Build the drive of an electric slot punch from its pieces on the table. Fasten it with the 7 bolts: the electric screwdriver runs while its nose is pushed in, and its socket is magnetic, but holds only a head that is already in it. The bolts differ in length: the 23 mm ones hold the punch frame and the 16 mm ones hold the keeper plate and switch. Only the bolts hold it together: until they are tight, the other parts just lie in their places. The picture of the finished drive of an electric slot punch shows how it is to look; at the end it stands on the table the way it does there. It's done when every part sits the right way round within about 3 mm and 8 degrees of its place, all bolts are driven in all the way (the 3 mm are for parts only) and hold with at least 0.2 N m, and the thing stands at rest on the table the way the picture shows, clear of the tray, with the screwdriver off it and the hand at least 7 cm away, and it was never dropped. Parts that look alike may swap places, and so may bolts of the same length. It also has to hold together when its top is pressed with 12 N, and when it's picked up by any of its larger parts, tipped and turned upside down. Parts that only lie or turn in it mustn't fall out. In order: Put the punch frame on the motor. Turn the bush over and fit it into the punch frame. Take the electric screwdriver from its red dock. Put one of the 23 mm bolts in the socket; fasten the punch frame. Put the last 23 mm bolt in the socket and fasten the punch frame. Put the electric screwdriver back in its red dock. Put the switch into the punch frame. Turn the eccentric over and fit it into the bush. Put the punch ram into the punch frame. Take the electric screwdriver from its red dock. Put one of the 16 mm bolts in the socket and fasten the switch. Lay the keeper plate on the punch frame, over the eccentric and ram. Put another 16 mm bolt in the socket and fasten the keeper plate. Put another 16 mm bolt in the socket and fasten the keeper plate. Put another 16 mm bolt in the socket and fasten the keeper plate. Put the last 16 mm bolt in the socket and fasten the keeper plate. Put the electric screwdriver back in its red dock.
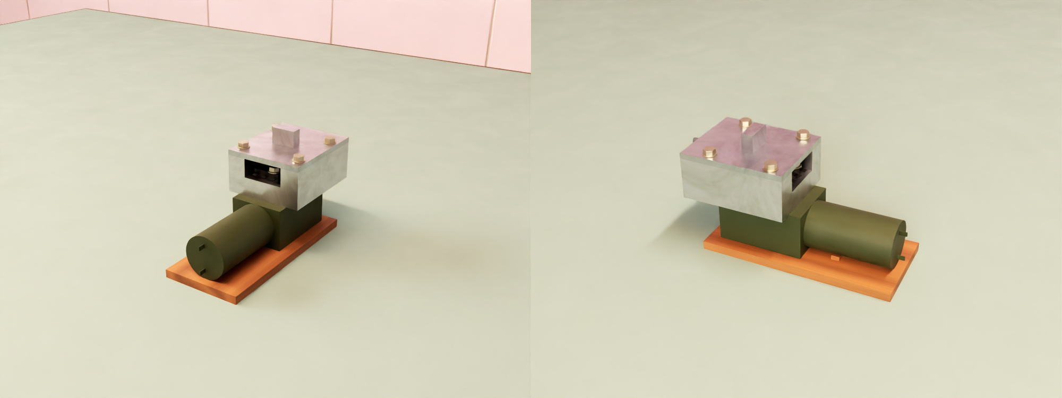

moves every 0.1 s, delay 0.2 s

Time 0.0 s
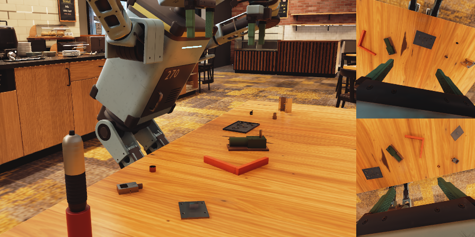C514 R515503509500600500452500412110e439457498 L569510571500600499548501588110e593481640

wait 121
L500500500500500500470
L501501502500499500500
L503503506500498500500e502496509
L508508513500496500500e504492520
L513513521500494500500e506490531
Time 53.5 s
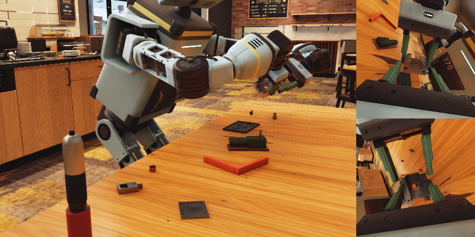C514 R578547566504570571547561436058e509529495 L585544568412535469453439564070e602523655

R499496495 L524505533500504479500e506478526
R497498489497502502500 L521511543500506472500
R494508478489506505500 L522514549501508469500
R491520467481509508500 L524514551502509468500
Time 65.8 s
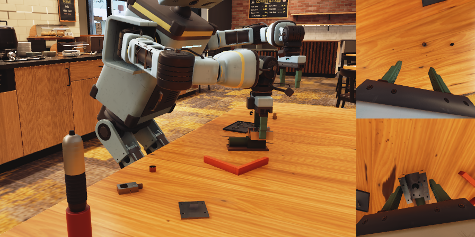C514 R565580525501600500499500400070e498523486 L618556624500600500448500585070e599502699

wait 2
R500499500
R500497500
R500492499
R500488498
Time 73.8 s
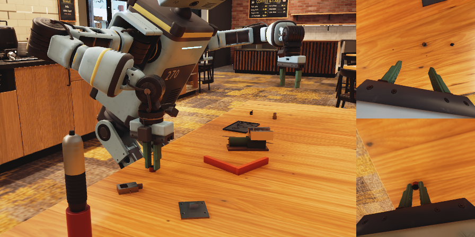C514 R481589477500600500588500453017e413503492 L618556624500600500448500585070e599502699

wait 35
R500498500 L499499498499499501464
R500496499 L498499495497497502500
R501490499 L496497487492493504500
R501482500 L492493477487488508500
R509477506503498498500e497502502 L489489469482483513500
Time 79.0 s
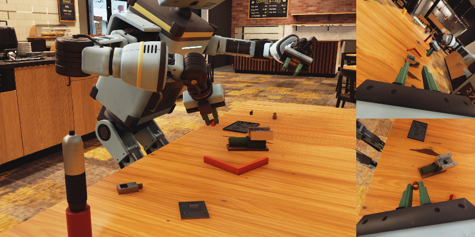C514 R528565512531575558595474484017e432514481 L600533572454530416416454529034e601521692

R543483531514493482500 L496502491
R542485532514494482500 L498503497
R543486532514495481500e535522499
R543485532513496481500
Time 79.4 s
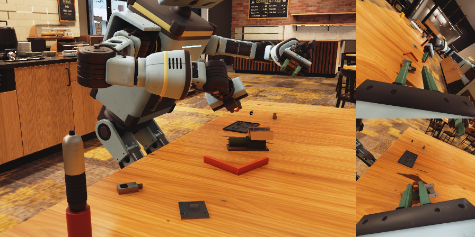C514 R547557526540551576587452487017e447520478 L597534565454526415418451530034e601523687

R541482533513497480500 L500500500
R541481534513498480500e535542515
R542481533513499480500e537553524
R541481531513500480500e539557532 L500500500
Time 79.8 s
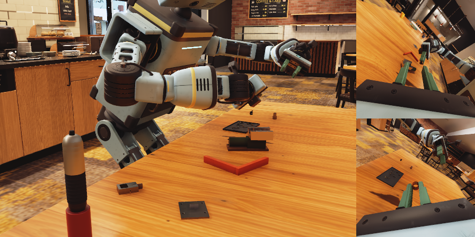C514 R568548543546518587568429479017e467536481 L597534565454526415418452530034e601524687

R540481530513501480500e540557541
R537482527512501482500e538547544
R532486523510502485500
R524490518508502488500e525524534
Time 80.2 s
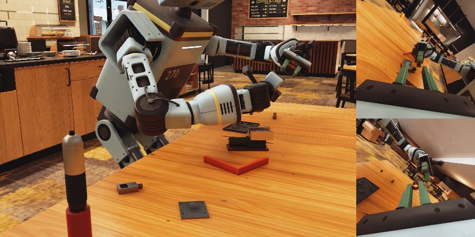C514 R584541555546491588547419466017e481555492 L597534565454526415418451530034e601524687

R514494511505501493500e516517526
R507497505502501497500
hold
hold
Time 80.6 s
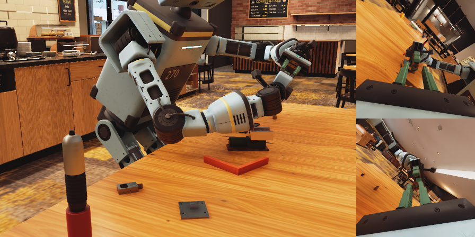C514 R593537561545475586534416457017e493566507 L597534565454526415418452530034e601524687

R500500500
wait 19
L500501499
L499502498
L497503497
L496504495499500500500
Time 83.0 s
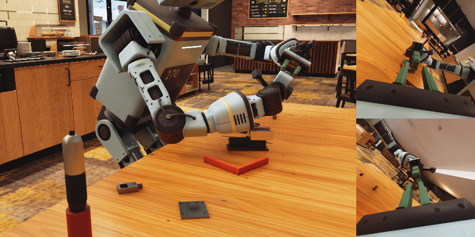C514 R594537561546475585534416457017e493567508 L597534565454526415418452530034e601524686

L495504493
L495503492
L496502494
L498501497
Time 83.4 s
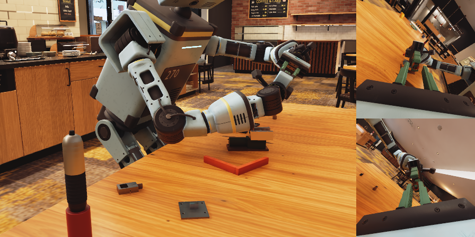C514 R594537561546475585534416457017e493567508 L595536563454525415418452530034e602525684

L499501499
hold
hold
L500500500500500500466
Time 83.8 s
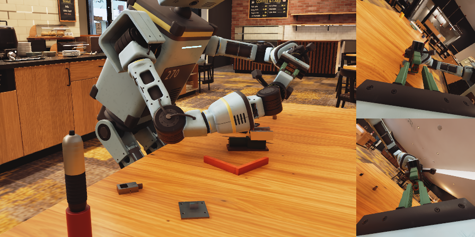C514 R594537561546475585534416457017e493567508 L594537561454525415418452530034e602525684

hold
hold
hold
hold
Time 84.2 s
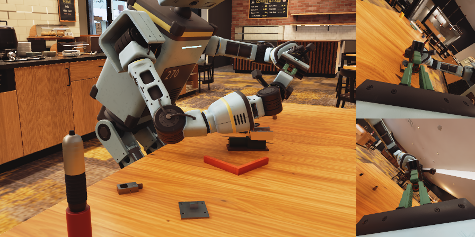C514 R594537561546475585534416457017e493567508 L594537561454525415418452530017e602525684

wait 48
R500500500500500500515
R500500500500500500512
hold
hold
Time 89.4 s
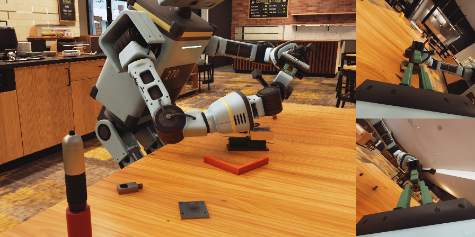C514 R594537561546475585534416457029e493567508 L594537561454525415418452530017e602525684

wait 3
R498500497
R497500494
R494502489 L501499501
R491505484e491504499 L502499503501500500500
R487508478496500502500e487502495 L508503509504500498500
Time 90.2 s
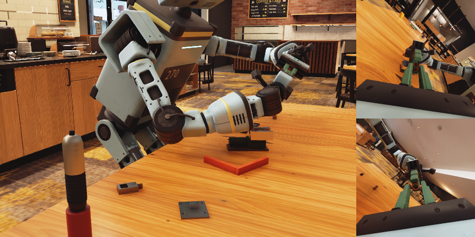C514 R593537560546475585534416457029e492567508 L594537561454525415418452530017e602525684

R484511474490500505500 L515508515509500495500
R482513474481499510500 L524515522517501490500
R480515475472499515500 L532521527524501486500
R476516471467500517500e481448456 L540525532528501484500
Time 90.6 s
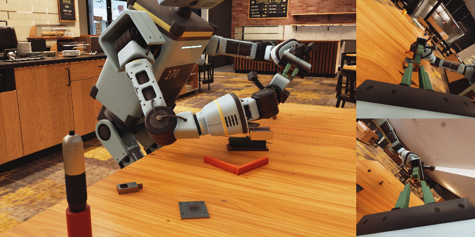C514 R586541549547487587539414466029e484563500 L599539566455536418415454526017e602519686

R474517469465500518500 L542525534530501483500e502465490
R473516466465500518500 L542523534530501483500
R473514464465500518500 L542522534530501483500
R473513462465500519500 L542523535530501483500
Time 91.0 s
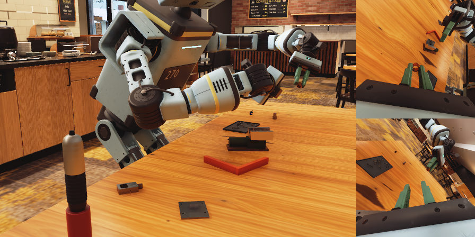C514 R576548537543542580561421509029e477540484 L616549580468575442406468511017e603505682

R473511461464499519500 L542520535530501483500
R472511461465499519500 L536517532526501486500e499484476
R473509462466500518500 L528513526521501488500
R477506467470500516500 L518508518514501492500
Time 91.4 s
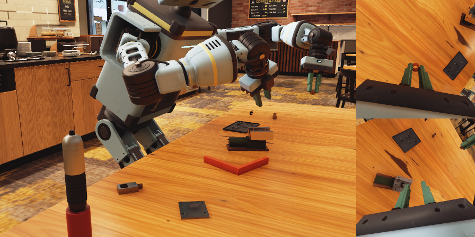C514 R563554520524586545579456542029e478525480 L635559595489598481401490503017e603498672

R480507474475499514500 L509507510509501496500
R487502483483499509500 L504501503
R492501492491499505500
R496501497496499502500
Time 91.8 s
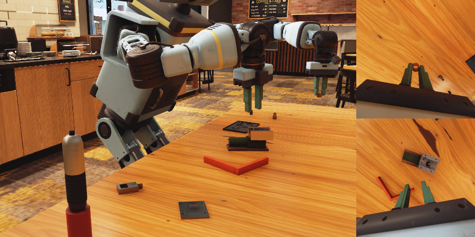C514 R553556506503600505585495552029e481519480 L642562602500600499400500503017e603496668

L500501500
hold
hold
hold
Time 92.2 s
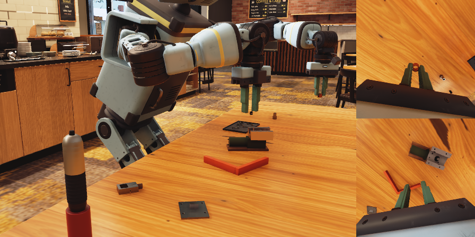C514 R552556504500600500585500553029e481519480 L642562602500600499400500503017e603496668

hold
B499497500
B498494500
B497491500
L499499499 B497488500
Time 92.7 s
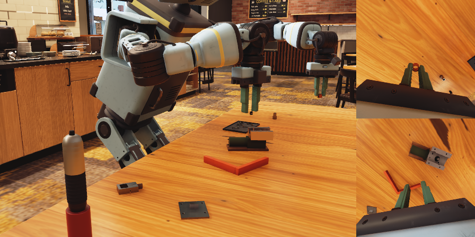C514 R551556504500600500585500553029e480519480 L641562602499600499400499503017e603496668

B496484500
B495482500
B494479500
B493477500
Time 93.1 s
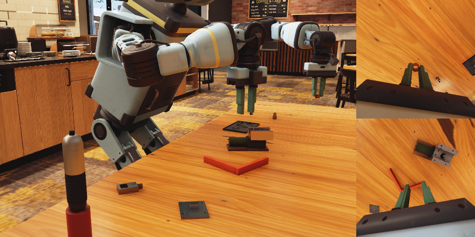C514 R546556499500600500585500553029e475519474 L636562596499600499400500503017e597496663

B493474500
B492472500
B491470501
B491468501
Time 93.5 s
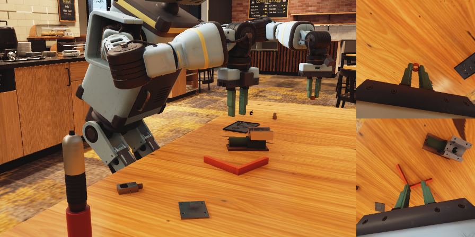C514 R538556490500600500585500553029e467519466 L628562588500600499400500503017e589496654

B491466500
B490465500
B490464500
B489463500
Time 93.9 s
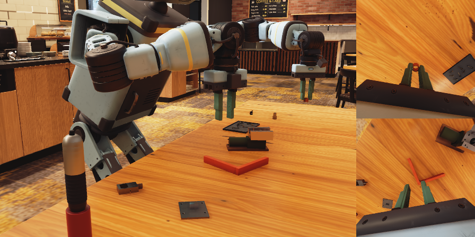C514 R528556479500600500585500553029e456519455 L617562577500600499400500503017e578496644

B489462500
B489462501
B489461501
B489461500
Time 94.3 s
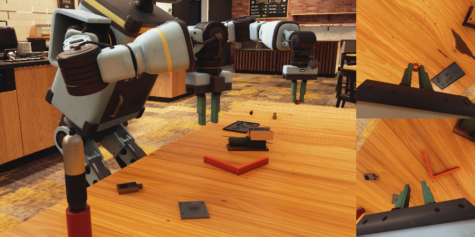C514 R517556469500600500585500553029e447519446 L607562567500600499400500503017e569496634

B489462500
B489463500
B490463500
B490464500
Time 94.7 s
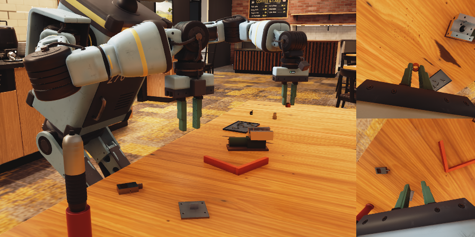C514 R504556456500600500585500553029e435519433 L594562554500600499400500503017e557496622

B490465500
B491466500
B491468501
B491471501
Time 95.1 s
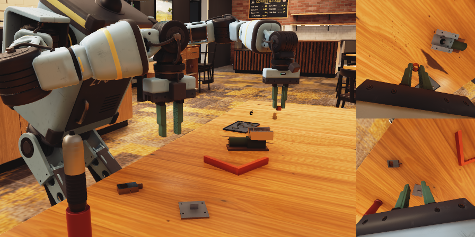C514 R492556443500600500585500553029e421519418 L581562541500600499400500503017e542496607

B492473500
B493475500
B494477500
B494480500
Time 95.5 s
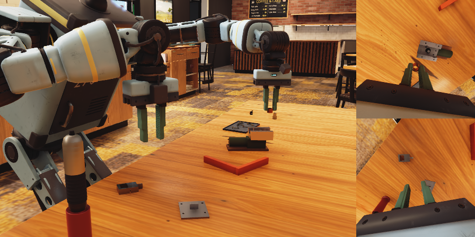C514 R483556434500600500585500553029e412519409 L572562532500600499400500503017e533496598

B495482500
B496485500
B497488500
B498492500
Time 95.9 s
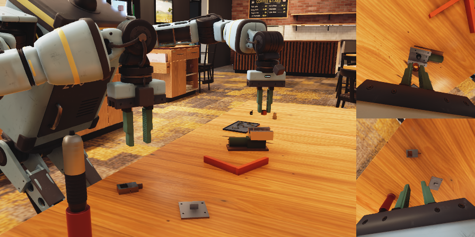C514 R477556428500600500585500553029e406519403 L566562526500600499400500503017e528496592

B498495500
hold
hold
hold
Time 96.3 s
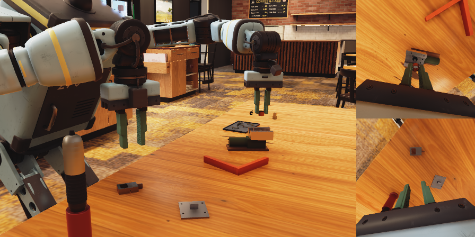C514 R475556426500600500585500553029e405519401 L565562524500600499400500503017e526496590

hold
hold
hold
hold
hold
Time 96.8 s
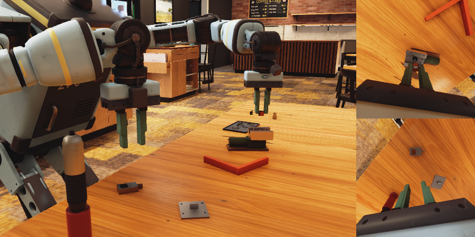C514 R475556426500600500585500553029e404519401 L565562524500600499400500503017e526496590

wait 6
L500502500
L501509500
L502517501
L502521501
L501519501
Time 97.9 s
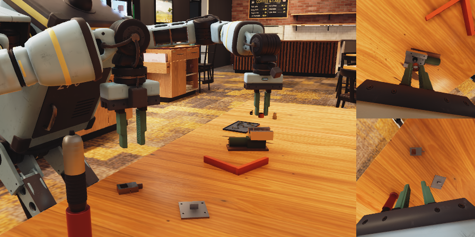C514 R475556426500600500585500553029e404519401 L565566524499600499400499503017e526498590

L500511501
hold
L500500500
hold
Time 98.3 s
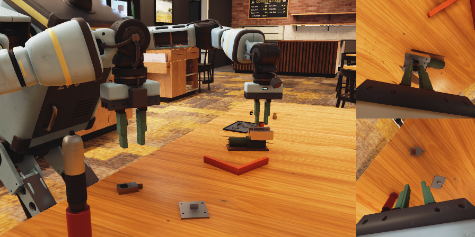C514 R475556426500600500585500553029e404519401 L565571524500600499400500503017e526501590

hold
hold
L500500500
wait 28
L500501500501500500500
L500502500503500500500
L500505500506500500500
L500507501509500499500
L500508501511500499500
